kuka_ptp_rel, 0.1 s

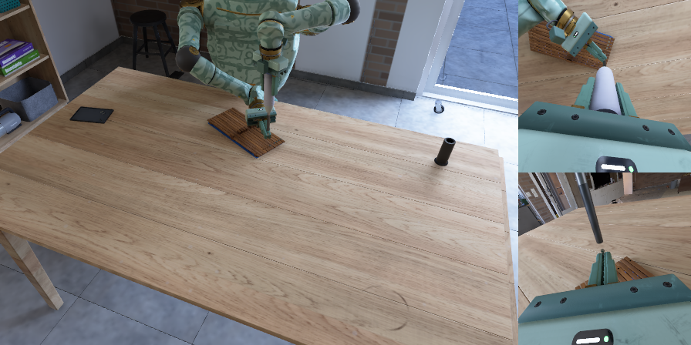R joints 98 -8 -126 97 25 -97 -28, 541 139 62, 89 40 -20, 41 -91 0, 2. L joints 137 27 -110 87 152 -106 53, 552 144 261, -1 0 -100, 56 83 0, 36. Torso joints 205. Base. Camera 1688 298 948, -72 -12 -68, -17 99 1

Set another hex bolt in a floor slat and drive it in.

R: GRIP(0.0)
L: PTP_REL {A1 -0.44, A2 0.10, A3 -0.02, A4 0.23, A5 -0.61, A6 0.47, A7 -0.09}
L: GRIP(26.0)
